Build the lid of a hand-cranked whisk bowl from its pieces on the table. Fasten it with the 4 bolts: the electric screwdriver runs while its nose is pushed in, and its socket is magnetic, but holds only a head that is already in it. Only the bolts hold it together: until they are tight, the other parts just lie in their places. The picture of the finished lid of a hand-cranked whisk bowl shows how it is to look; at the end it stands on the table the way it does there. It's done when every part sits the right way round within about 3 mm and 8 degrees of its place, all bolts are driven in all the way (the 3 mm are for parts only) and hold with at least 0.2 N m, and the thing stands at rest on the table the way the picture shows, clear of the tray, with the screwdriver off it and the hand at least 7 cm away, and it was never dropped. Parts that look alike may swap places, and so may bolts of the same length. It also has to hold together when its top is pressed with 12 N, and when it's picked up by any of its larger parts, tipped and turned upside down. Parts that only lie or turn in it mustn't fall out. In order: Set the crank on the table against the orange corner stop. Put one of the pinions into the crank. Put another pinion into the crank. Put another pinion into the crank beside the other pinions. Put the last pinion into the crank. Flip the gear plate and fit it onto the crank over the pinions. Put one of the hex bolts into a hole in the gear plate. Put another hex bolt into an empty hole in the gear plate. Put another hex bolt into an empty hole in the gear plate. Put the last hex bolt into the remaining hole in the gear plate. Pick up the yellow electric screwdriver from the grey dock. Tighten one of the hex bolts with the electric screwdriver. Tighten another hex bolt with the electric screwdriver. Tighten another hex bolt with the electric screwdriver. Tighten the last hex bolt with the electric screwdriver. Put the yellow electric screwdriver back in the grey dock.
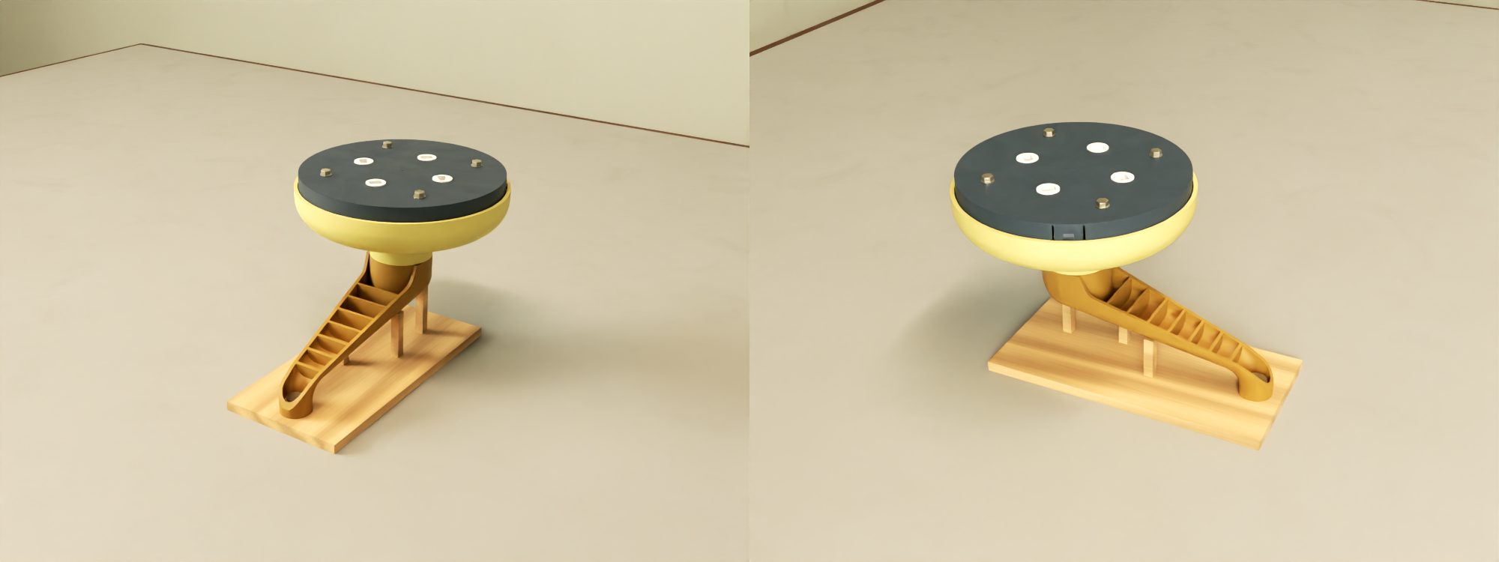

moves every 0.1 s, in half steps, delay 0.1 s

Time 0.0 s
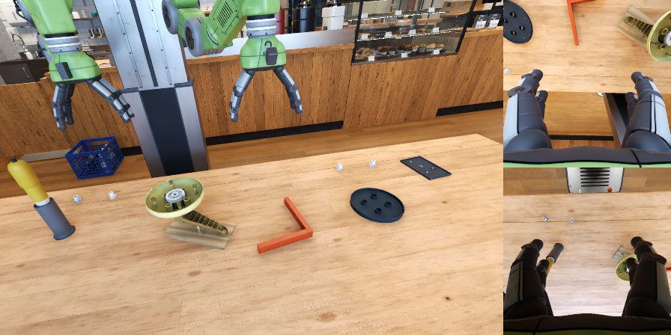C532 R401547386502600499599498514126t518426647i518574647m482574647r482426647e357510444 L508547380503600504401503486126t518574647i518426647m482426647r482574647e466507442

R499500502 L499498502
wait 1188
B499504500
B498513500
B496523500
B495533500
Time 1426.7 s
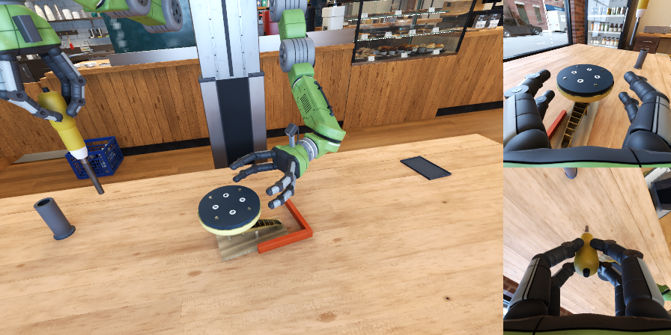C532 R414528344505600501551497586007t519488645i518512644m482511644r482488644e427481420 L496573349424514437436502577110t519563647i518437647m482438647r482562647e535526455

R399504524501524502500i504479489m504481490r504521489
R399506525501526502500i504479489m504481490r504521489
R401510525501526502500t497512494i504479489m504481490r504521489
R405512524501524502500i504479489m504481490r504521489
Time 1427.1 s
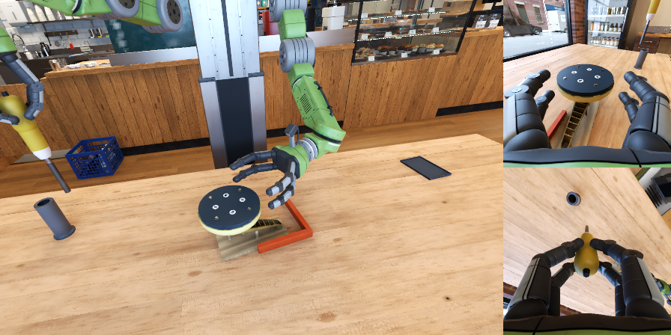C532 R389531350505600501568496573007t519488645i518512644m482511644r482488644e416481422 L495573349424514437436502577110t519563647i518437647m482438647r482562647e535526455

R415514521499520502500i504479489m504481490r504521489
R427512520499518502500i504479489m504481490r504521489
R448508516501514502500i504479489m504481490r504521489
R470502510498508501500i504479489m504481490r504521489
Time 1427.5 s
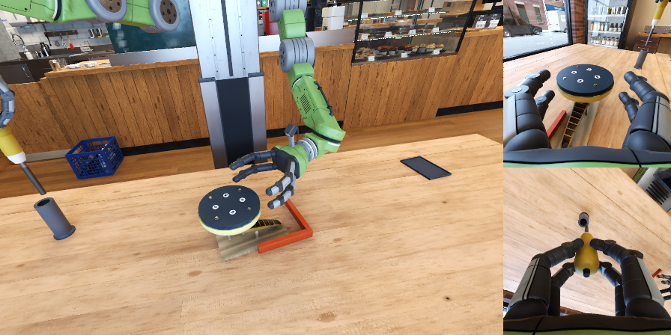C532 R372534354505600500577496563007t519488645i518512644m482511644r482488644e409482421 L495573349424514436436502577110t519563647i518437647m482438647r482562647e535526455

R489500505i504479489m504481490r504521489
Ri504479489m504481490r504521489
R503496503501500502500i504479489m504481490r504521489
Ri504479489m504481490r504521489
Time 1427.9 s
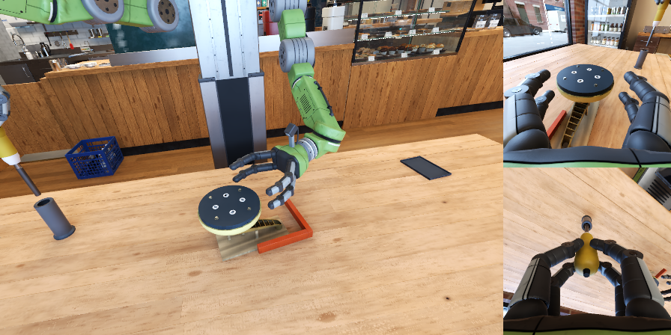C532 R370535354505600500578497562007t519488645i518512644m482511644r482488644e408483422 L495573349424514436436502577110t519563647i518437647m482438647r482562647e535526455

Ri504479489m504481490r504521489
Ri504479489m504481490r504521489
Ri504479489m504481490r504521489
Ri504479489m504481490r504521489
Ri504479489m504481490r504521489
Ri504479489m504481490r504521489
Ri504479489m504481490r504521489
Ri504479489m504481490r504521489
Ri504479489m504481490r504521489
Ri504479489m504481490r504521489
Ri504479489m504481490r504521489
Ri504479489m504481490r504521489
Ri504479489m504481491r504521489
Ri504479489m504481491r504521489
Ri504479489m504481491r504521489
Ri504479489m504481490r504521489
Ri504479489m504481490r504521489
Ri504479489m504481490r504521489
Ri504479489m504481491r504521489
Ri504479489m504481491r504521489
Ri504479489m504481491r504521489
Ri504479489m504481491r504521489
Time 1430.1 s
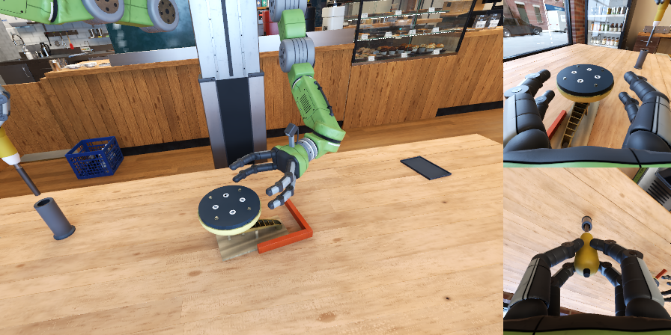C532 R370535354504600500578497562007t519488645i518512644m482511644r482488644e408483422 L495573349424514436436502577110t519563647i518437647m482438647r482562647e535526455

Ri504479489m504481491r504521489
Ri504479489m504481491r504521489
Ri504479489m504481491r504521489
Ri504479489m504481491r504521489
Ri504479489m504481491r504521489
Ri504479489m504481491r504521489
Ri504479489m505481491r504521489
Ri504479489m505481491r504521489
Ri504479489m505481491r504521489
Ri504479489m505481491r504521489
Ri504479489m505481491r504521489
Ri504479489m505481491r504521489
Ri504479489m505481491r504521489
Ri504479489m505481491r505521489
Ri504479489m505481491r505521489
Ri505479489m505481491r505521489
Ri505479489m505481491r505521489
Ri505479489m505481491r505521489
Ri505479489m505481491r505521489
Ri505479489m505481491r505521489
Ri505479489m505481491r505521489
Ri505479489m505481491r505521489
Ri505479489m505481491r505521489
Ri505479489m505481491r505521489
Ri505479489m505481491r505521489
Ri505479489m505481491r505521489
Ri505479489m505481491r505521489
Ri505479489m505481491r505521489
Ri505479489m505481491r505521489
Ri505479489m505481491r505521489
Ri505479489m505481491r505521489
Ri505479489m505481491r505521489
Ri505479489m505481491r505521489
Ri505479489m505481491r505521489
Ri505479489m505481491r505521489
Ri505479489m505481491r505521489
Ri505479489m505481491r505521489
Ri505479489m505481491r505521489
Ri505479489m505481491r505521489
Ri505479489m505481491r505521489
Ri505479489m505481491r505521489
Ri505479489m505481491r505521489
Ri505479489m505481491r505521489
Ri505479489m505481491r505521489
Ri505479489m505481491r505521489
Ri505479489m505481491r505521489
Ri505479489m505481491r505521489
Ri505479489m505481491r505521489
Ri505479489m505481491r505521489
Ri505479489m505481491r505521489
Ri505479489m505481491r505521489
Ri505479489m505481491r505521489
Ri505479489m505481491r505521489
Ri505479489m505481491r505521489
Rt498511495i505479489m505481491r505521489
Ri505479489m505481491r505521489
Ri505479489m505481491r505521489
Ri505479489m505481491r505521489
Ri505479489m505481491r505521489
Ri505479489m505481491r505521489
Ri505479489m505481491r505521489
Ri505479489m505481491r505521489
Ri505479489m505481491r505521489
Ri505479489m505481491r505521489
Ri505479489m505481491r505522489
Ri505479489m505481491r505522489
Ri505479489m505481491r505521489
Ri505479488m505481490r505521488
Ri505479488m505481490r505522488
Ri505479488m505481490r505522488
Ri505479489m505481491r505522489
Ri505479489m505481491r505522489
Ri505479488m505481490r505522488
Ri505479488m505481490r505522488
Ri505479488m506481490r505522488
Ri505479489m506481490r505522488
Ri505479489m506481490r505522488
Ri505479489m506481490r505522488
Ri505479488m506481490r505522488
Ri505479489m506481490r505522488
Ri505479489m506481490r505522488
Ri505479489m506481490r505522488
Ri505479489m506481490r506522488
Ri506479489m506481490r506522488
Ri506479489m506481490r506522488
Ri506479489m506481490r506522488
Ri506479489m506481490r506522488
Ri506479489m506481490r506522488
Ri506479489m506481490r506522488
Ri506479489m506481490r506522488
Ri506479489m506481490r506522488
Ri506479489m506481491r506522488
Ri506479489m506481491r506522488
Ri506479489m506481491r506522488
Ri506479489m506481490r506522488
Ri506479489m506481490r506522488
Ri506479489m506481491r506522488
Ri506479489m506481491r506522488
Ri506479489m506481491r506522488
Ri506479489m506481491r506522488
Ri506479489m506481491r506522488
Ri506479489m506481491r506522488
Ri506479489m506481491r506522488
Ri506479489m506481491r506522488
Ri506479489m506481491r506522488
Ri506479489m506481491r506522488
Ri506479489m506481491r506522488
Ri506479489m506481491r506522488
Ri506479489m506481491r506522488
Ri506479489m506481491r506522488
Ri506479489m506481491r506522488
Ri506479489m506481491r506522488
Ri506479489m506481491r506522488
Ri506479489m506481491r506522488
Ri506479489m506481491r506522488
Ri506479489m506481491r506522488
Ri506479489m506481491r506522488
Ri506479489m506481491r506522488
Ri506479489m506481491r506522488
Ri506479489m506481491r506522488
Ri506479489m506481490r506522488
Ri506479489m506481490r506522488
Ri506479489m506481491r506522488
Ri506479489m506481491r506522488
Ri506479489m506481491r506522488
Ri506479489m506481491r506522488
Ri506479489m506481490r506522488
Ri506479489m506481490r506522488
Ri506479489m506481491r506522488
Ri506479489m506481491r506522488
Ri506479489m507481491r506522488
Ri506479489m507481490r506522488
Ri506479489m507481490r506522488
Ri506479489m507481491r506522488
Ri506479489m507481491r506522488
Ri506479489m507481491r506522488
Ri506479489m507481490r506522487
Ri506479489m507481490r506522487
Ri506479489m507481491r506522488
Ri506479489m507481491r506522488
Ri506479489m507481491r506522488
Ri506479489m507481490r506522488
Ri506479489m507481490r506522488
Ri506479489m507481491r506522488
Ri506479489m507481491r506522488
Ri506479489m507481491r506522488
Ri506479489m507481490r506522488
Ri506479489m507481490r506522488
Ri506479489m507481491r506522488
Ri506479489m507481491r506522488
Ri506479489m507481491r506522488
Ri506479489m507481490r506522487
Ri506479489m507481490r506522487
Ri506479489m507481491r506522488
Ri506479489m507481491r506522488
Ri506479489m507481491r506522488
Ri506479489m507481490r506522487
Ri506479489m507481490r506522487
Ri506479489m507481491r506522488
Ri506479489m507481491r506522488
Ri506479489m507481491r506522488
Ri506479489m507481490r506522487
Ri507479489m507481490r506522487
Ri507479489m507481491r506522488
Ri507479489m507481491r506522488
Ri507479489m507481491r506522488
Ri507479489m507481490r506522487
Ri507479489m507481490r506522487
Ri507479489m507481490r506522487
Ri507479489m507481491r506522488
Ri507479489m507481491r506522488
Ri507479489m507481491r507522488
Ri507479489m507481490r507522487
Ri507479489m507481490r507522487
Ri507479489m507481491r507522488
Ri507479489m507481491r507522488
Ri507479489m507481491r507522488
Ri507479489m507481490r507522487
Ri507479489m507481490r507522487
Ri507479489m507481491r507522488
Ri507479489m507481491r507522488
Ri507479489m507481491r507522488
R502498501i507479489m507481490r507522487
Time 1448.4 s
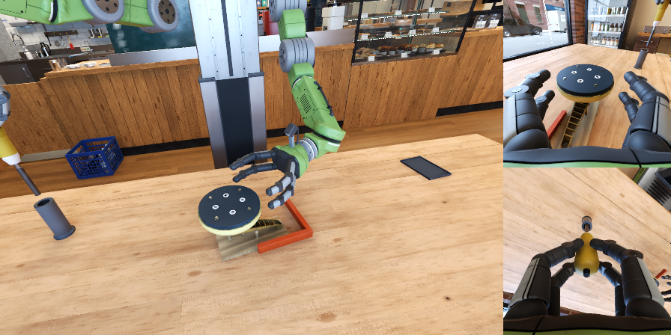C532 R370535354504600500578497562007t519488645i518512644m482511644r482488644e408483422 L495573349424514436436502577110t519563647i518437647m482438647r482562647e535526455

R504506501i507479489m507481490r507522487
R504518501i507479489m507481490r507522487
R507536502i507479489m507481491r507522488
R505550503i507479489m507481491r507522488
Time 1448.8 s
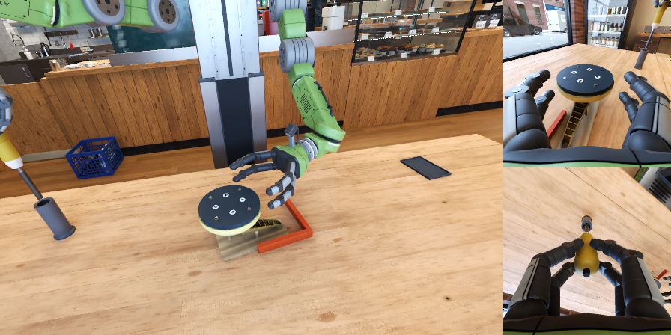C532 R371540354505600500578497562007t519488645i518512644m482511644r482488644e409485422 L495573349424514436436502577110t519563647i518437647m482438647r482562647e535526455

R505564503498500499500i507479489m507481491r507522488
R502570501i507479489m507481490r507522487
R501570504i507479489m507481490r507522487
R501560504i507479489m507481490r507522487
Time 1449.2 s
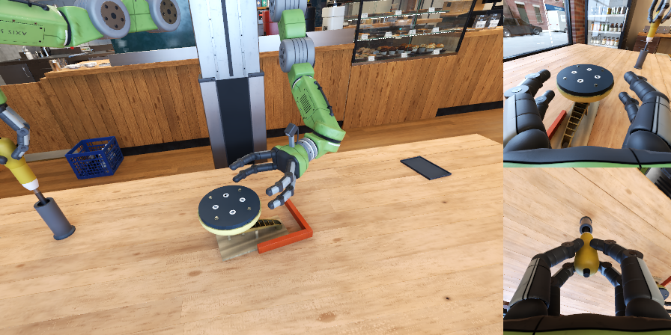C532 R371555353506600499578496562007t519488645i518512644m482511644r482488644e409493422 L495573349424514436436502577110t519563647i518437647m482438647r482562647e535526455

R501546504i507479489m507481491r507522488
R502532501i507479489m507481491r507522488
R502520501i507479489m507481491r507522488
R503510503i507479489m507481490r507522487
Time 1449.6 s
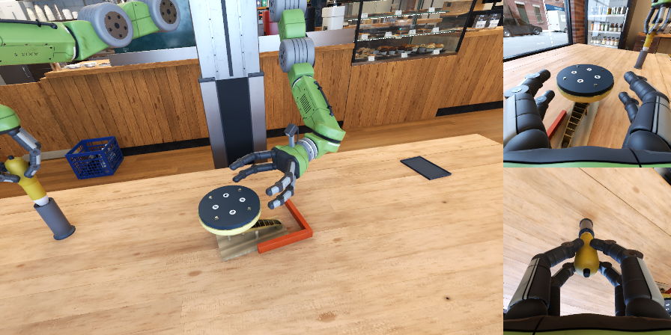C532 R371564353506600499578496562007t519488645i518512644m482511644r482488644e409497422 L495574349424514436436502577110t519563647i518437647m482438647r482562647e535526455

Ri507479489m507481490r507522488
Ri507479489m507481490r507522488
Ri507479489m507481490r507522488
Ri507479489m507481490r507522488
Ri507479489m507481490r507522488
Ri507479489m507481490r507522488
Ri507479489m507481490r507522488
Ri507479489m507481490r507522488
Ri507479489m507481490r507522488
Ri507479489m507481490r507522488
Ri507479489m507481490r507522488
Ri507479489m507481490r507522488
Ri507479489m507481490r507522488
Ri507479489m507481490r507522488
Ri507479489m507481490r507522488
Ri507479489m507481490r507522488
Ri507479489m507481490r507522488
Ri507479489m507481490r507522488
R501498502t498510496i505482491m505484492r505519490
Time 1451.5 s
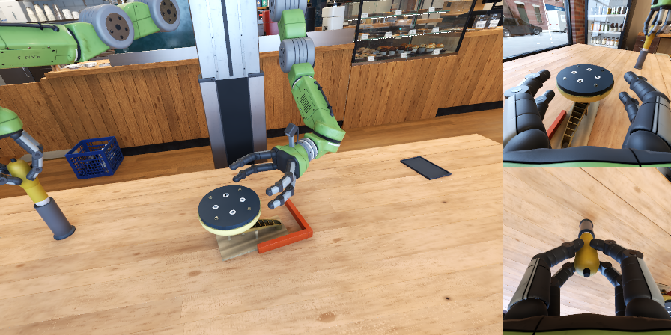C532 R371564353505600499578497562007t519488645i518512644m482511644r482488644e409497423 L495573349424514436436502577110t519563647i518437647m482438647r482562647e535526455

Rt499504498i503492497m503493497r503508496
Rt500499500i500501500m500501500r500499500
R503498503t500499500
Rt500498500i500502500m500502500r500498500
Rt499498500i500502500m500502500r500498500
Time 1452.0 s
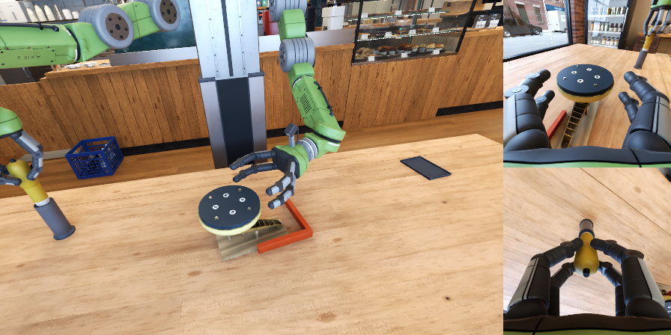C532 R371564353505600499578497562010t520487645i518513644m482512645r482487644e409497423 L495573349424514436436502577110t519563647i518437647m482438647r482562647e535526455

Rt499495500i500505500m500506500r500495500
Rt499486501i500515502m500515501r500486501
Rt499479501i500523502m500522501r500478501
Ri500516502m500515502r500482502
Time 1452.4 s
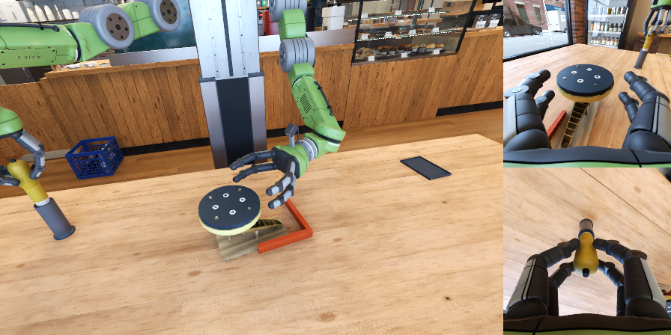C532 R371564353505600499578497562029t519477646i518522645m482522645r482478645e409497423 L495573349424514436436502577110t519563647i518437647m482438647r482562647e535526455

Rt500493501i500507501r500492501
Rt500500501
Rr500502500
hold
Rt500501500
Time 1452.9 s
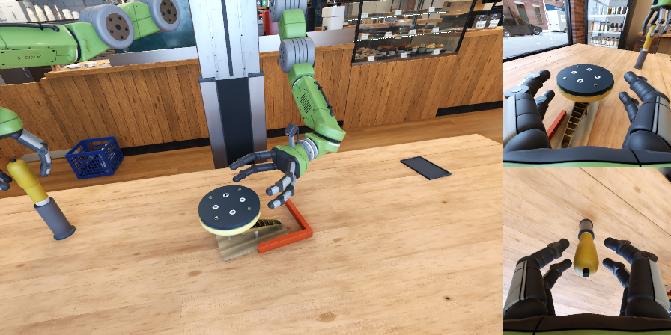C532 R371564354505600499578497562050t518467647i518533647m482533647r482467646e409497423 L495573349424514436436502577110t519563647i518437647m482438647r482562647e535526455

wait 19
R501496502 L503496503
R501490502 L506494507
R501480502 L511488511
R502468501 L519478518
R503454503 L530470525
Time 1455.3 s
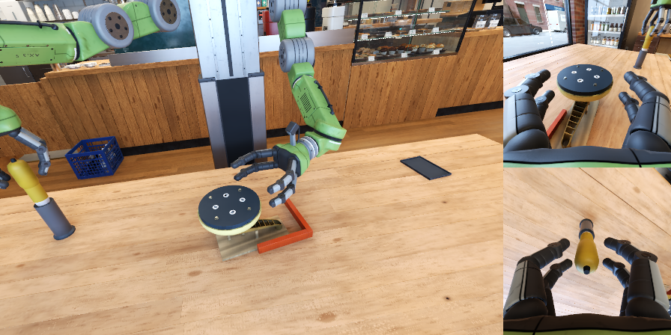C532 R371562353505600499578497562050t518467647i518533647m482533647r482467646e409496423 L497572350424514436436502577110t519563647i518437647m482438647r482562647e535526458

R501444504 L538462531
R501442504 L541458535
R501444502 L541456536
R502454501 L540458533
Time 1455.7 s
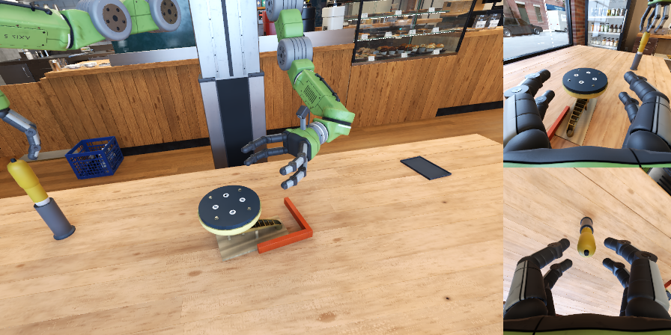C532 R371552354505600499578497562050t518467647i518533647m482533647r482467646e409492423 L504565356424515436436502577110t519563647i518437647m482438647r482562647e534526465

R502468501 L535464528
R502482501 L529472521
R501492502 L519482516
R501496502 L511488511
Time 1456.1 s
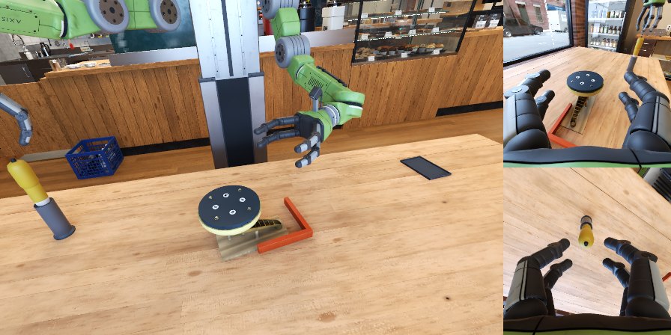C532 R371545354505600499578497562050t518467647i518533647m482533647r482467646e409488422 L512557362424515436436502577110t519563647i518437647m482438647r482562647e533525471

hold
hold
hold
hold
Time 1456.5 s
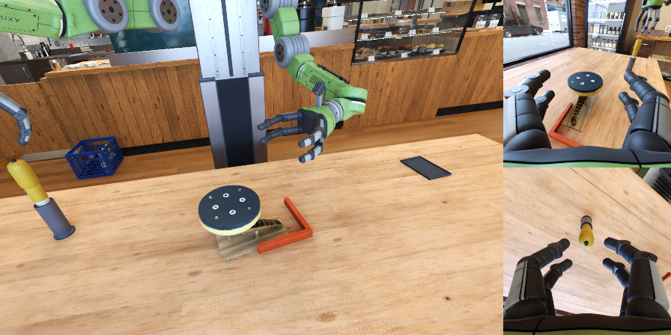C532 R371544354505600499578497562050t518467647i518533647m482533647r482467646e409488422 L513556363424514436436501577110t519563647i518437647m482438647r482562647e533525471

hold
hold
hold
hold
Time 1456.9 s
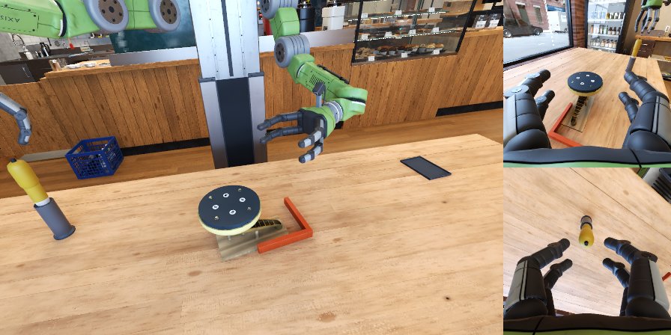C532 R371545353505600499578497562050t518467647i518533647m482533647r482467646e409488422 L513556363424514436436501577110t519563647i518437647m482438647r482562647e533525471

hold
hold
hold
hold
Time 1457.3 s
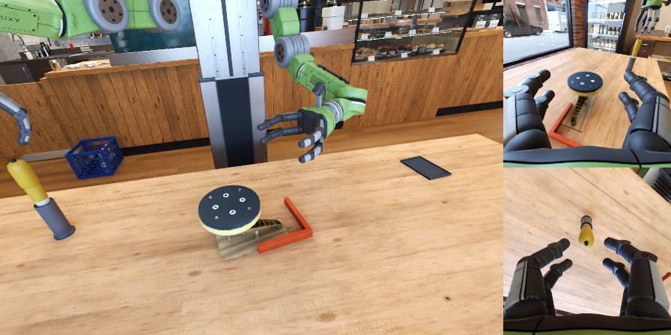C532 R371544353505600499578497562050t518467647i518533647m482533647r482467646e409488422 L513556363424514436436501577110t519563647i518437647m482438647r482562647e533525471

done
